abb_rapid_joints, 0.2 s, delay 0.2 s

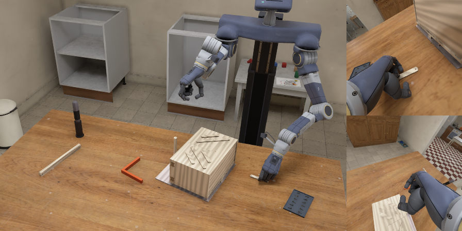R joints 9 94 -27 40 9 -100 66, 716 -241 465, 23 22 -95, 55 -84 -7, 12, tips 17 28 107, 17 66 107, 7 44 74, -10 40 66, -22 39 59. L joints 39 38 -77 71 38 -43 25, 565 89 6, -5 -27 -96, -98 18 0, 21, tips 16 -22 107, 17 -72 108, 6 -44 74, -10 -40 66, -21 -39 59. Torso joints 603. Base. Camera 2016 47 1230, -81 -23 -53, -28 96 2
T_ROB_R: MoveAbsJ [8.7,93.8,-27.5,40.4,9.4,-99.7,66.0], vmax, fine, tool0;
T_ROB_R: g_MoveTo 12.0;
T_ROB_R: Set_thumb [16.9,27.6,107.0];
T_ROB_R: Set_index [17.4,65.6,107.4];
T_ROB_R: Set_middle [6.7,43.6,73.9];
T_ROB_R: Set_ring [-10.2,40.2,65.6];
T_ROB_R: Set_little [-21.6,38.8,59.0];
T_ROB_L: MoveAbsJ [38.8,38.2,-77.3,71.1,38.1,-42.7,24.5], vmax, fine, tool0;
T_ROB_L: g_MoveTo 21.0;
T_ROB_L: Set_thumb [16.3,-21.6,106.8];
T_ROB_L: Set_index [16.6,-71.6,107.9];
T_ROB_L: Set_middle [6.5,-43.8,74.2];
T_ROB_L: Set_ring [-9.6,-39.8,66.3];
T_ROB_L: Set_little [-21.4,-39.2,59.2];
Set_torso [603.1];
Set_base [0.0,0.0,0.0];

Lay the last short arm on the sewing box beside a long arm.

T_ROB_R: MoveAbsJ [8.7,93.9,-27.5,40.4,9.4,-99.8,66.0], vmax, fine, tool0;
T_ROB_R: g_MoveTo 12.4;
T_ROB_R: Set_thumb [16.9,27.2,106.7];
T_ROB_R: Set_index [17.2,65.4,107.3];
T_ROB_R: Set_middle [6.6,43.7,73.4];
T_ROB_R: Set_ring [-10.3,40.2,65.6];
T_ROB_R: Set_little [-21.5,39.4,58.4];
T_ROB_L: MoveAbsJ [36.3,39.6,-77.1,67.5,39.8,-40.7,24.4], vmax, fine, tool0;
T_ROB_L: Set_index [16.5,-71.7,107.9];
T_ROB_L: Set_middle [6.5,-43.8,74.3];
T_ROB_L: Set_ring [-9.6,-39.8,66.4];
T_ROB_L: Set_little [-21.4,-39.1,59.2];
Set_base [0.1,-0.1,0.0];
